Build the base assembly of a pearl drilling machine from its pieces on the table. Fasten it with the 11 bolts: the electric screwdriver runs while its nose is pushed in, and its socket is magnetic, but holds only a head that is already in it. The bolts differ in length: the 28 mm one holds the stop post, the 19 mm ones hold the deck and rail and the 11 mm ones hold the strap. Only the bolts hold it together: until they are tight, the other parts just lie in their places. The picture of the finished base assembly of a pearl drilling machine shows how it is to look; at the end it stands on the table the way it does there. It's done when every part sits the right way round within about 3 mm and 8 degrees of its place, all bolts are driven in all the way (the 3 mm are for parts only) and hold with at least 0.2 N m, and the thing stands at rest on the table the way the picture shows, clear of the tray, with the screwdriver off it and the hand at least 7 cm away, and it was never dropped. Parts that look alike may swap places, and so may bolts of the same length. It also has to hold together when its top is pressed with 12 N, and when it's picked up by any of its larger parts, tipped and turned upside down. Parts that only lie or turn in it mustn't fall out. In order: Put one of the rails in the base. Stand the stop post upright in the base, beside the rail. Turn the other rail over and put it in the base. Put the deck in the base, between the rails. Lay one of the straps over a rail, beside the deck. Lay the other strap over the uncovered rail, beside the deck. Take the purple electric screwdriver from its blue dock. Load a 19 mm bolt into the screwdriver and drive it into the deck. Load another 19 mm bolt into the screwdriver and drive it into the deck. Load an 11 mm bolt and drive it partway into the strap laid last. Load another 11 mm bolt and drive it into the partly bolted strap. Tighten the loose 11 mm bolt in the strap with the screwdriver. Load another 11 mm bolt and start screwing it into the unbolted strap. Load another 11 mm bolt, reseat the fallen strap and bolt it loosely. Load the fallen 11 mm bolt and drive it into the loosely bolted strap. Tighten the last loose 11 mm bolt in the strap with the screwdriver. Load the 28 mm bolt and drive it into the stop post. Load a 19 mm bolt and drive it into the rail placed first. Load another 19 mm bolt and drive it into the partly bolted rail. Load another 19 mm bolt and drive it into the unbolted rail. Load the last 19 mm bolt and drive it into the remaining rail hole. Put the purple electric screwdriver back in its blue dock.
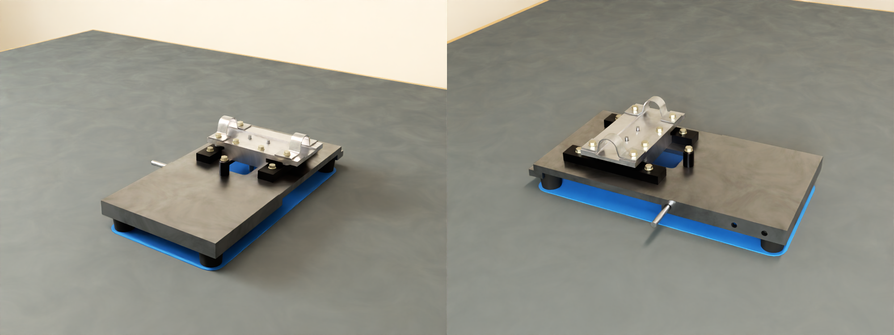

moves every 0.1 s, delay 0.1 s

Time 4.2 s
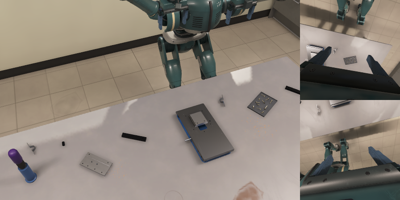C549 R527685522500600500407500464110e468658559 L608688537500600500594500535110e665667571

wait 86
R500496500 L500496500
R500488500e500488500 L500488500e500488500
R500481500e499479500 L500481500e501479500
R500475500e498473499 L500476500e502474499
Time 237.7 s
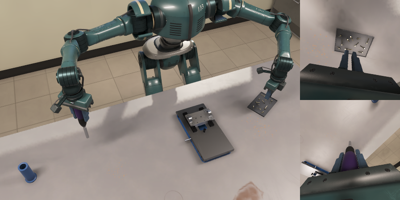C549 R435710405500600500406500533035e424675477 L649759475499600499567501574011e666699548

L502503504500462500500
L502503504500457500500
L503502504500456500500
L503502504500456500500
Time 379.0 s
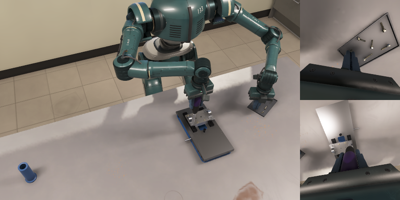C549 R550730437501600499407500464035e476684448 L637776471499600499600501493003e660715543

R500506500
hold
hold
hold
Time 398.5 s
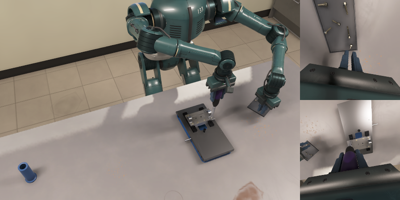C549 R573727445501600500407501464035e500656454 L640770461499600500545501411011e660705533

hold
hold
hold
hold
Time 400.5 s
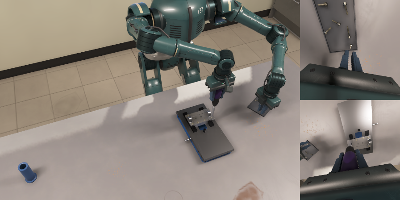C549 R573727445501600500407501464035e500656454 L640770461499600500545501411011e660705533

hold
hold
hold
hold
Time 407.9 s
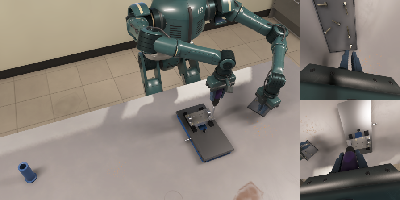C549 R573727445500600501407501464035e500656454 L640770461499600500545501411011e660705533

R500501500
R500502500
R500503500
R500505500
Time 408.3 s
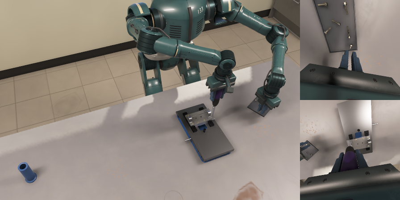C549 R573727445500600501407500464035e500657454 L640770461499600500545500411011e660705533

hold
hold
hold
R499504499
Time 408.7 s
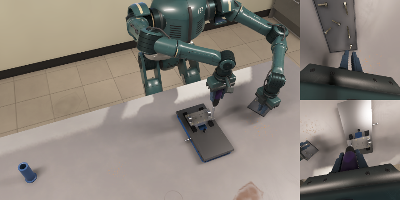C549 R573727445501600501407501464035e500657454 L640770461499600500545500411011e660705533

hold
hold
hold
hold
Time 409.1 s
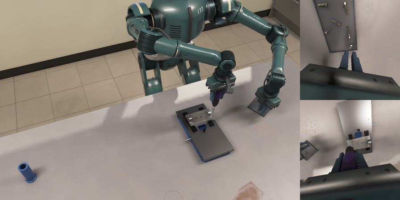C549 R573727445500600501407501464035e500657454 L640770461499600500545500411011e660705533

hold
hold
hold
R501504502
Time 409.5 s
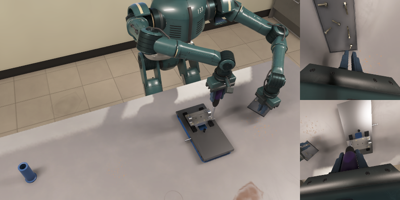C549 R573727445500600500407500464035e500657454 L640770461499600500545501411011e660705533

R502504501
R501504500
R500504498
R498504498
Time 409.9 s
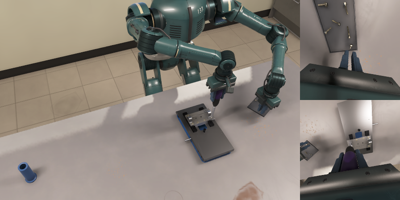C549 R574727445501600501407501464035e501657454 L640770461499600500545500411011e660705533

R497504500
hold
R499503501
R499503502
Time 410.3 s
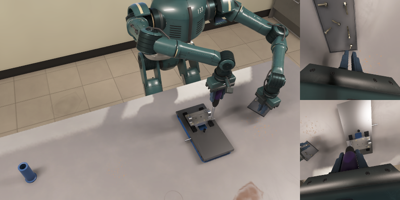C549 R573727444501600500407501464035e500657454 L640770461499600500545500411011e660705533

R500504502
R501504503
hold
R501504500
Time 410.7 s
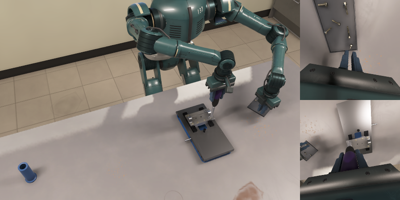C549 R573727445500600500407500464035e500657454 L640770461499600500545500411011e660705533

R501504499
hold
hold
hold
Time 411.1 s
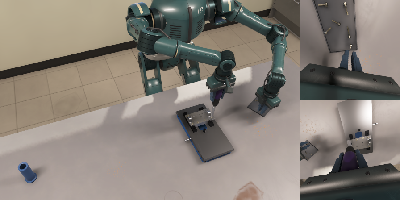C549 R573727445501600501407501464035e500657454 L640770461499600500545500411011e660705533

hold
hold
hold
R497504501
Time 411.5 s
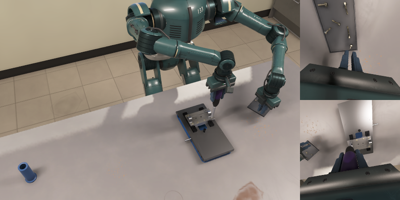C549 R573727445501600500407501464035e500657454 L640770461499600500545500411011e660705533

hold
R498504501
R499504501
R500504500
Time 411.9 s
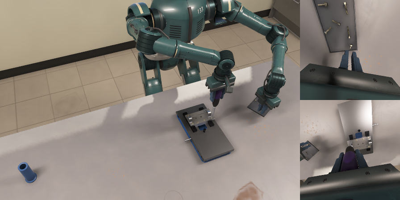C549 R573727445502600500407501464035e500657454 L640770461499600500545500411011e660705533

R499504499
R497504499
R496504500
R496505501
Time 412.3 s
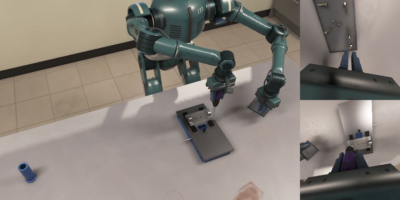C549 R573727445501600500407502464035e500657454 L640770461499600500545501411011e660705533

R496505502
R497504503
R498504503
hold
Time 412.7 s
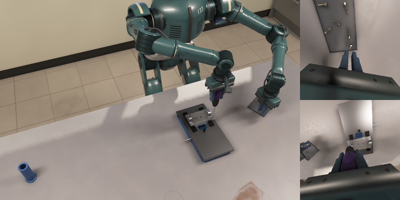C549 R573727445503600500407502464035e499657454 L640770461499600500545501411011e660705533

R499504502
R499504501e504499501
R499505500
hold
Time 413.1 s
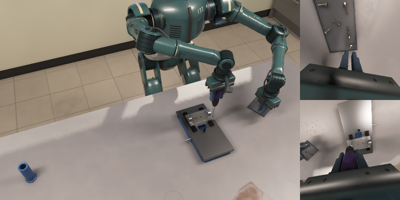C549 R573727445501600500407501464035e500656454 L640770461499600500545501411011e660705533

R498504500
hold
hold
hold
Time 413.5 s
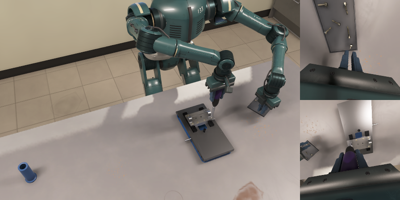C549 R573727445502600500407501464035e500656454 L640770461499600500545500411011e660705533

hold
R499502501
R499501500
R500500500
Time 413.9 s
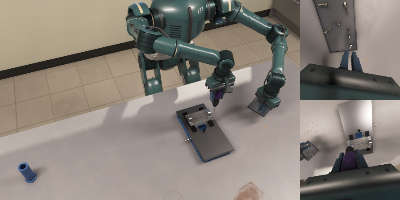C549 R573727445502600500407502464035e500656454 L640770461499600500545501411011e660705533

R500500500
R501499500
R501498500
hold
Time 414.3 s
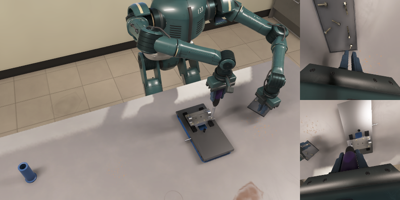C549 R573727445500600501407501464035e501656454 L640770461499600500545501411011e660705533

hold
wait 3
R500498500
R500495500
R500493500
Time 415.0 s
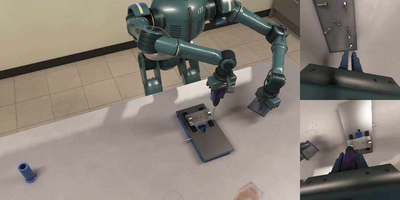C549 R574726445500600501407500464035e501656454 L640770461499600500545501411011e660705533

R501493499
R501495498
hold
hold
